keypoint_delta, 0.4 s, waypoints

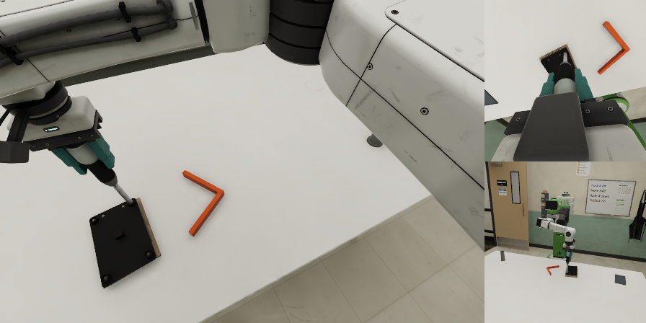R -275 316 245, 0 100 1, 95 0 30, 37. Base. Head -25 52. Camera 506, 0 79 62, 100 0 0

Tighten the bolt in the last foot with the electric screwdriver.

R500504500536499510466500488 B500500500 E500500
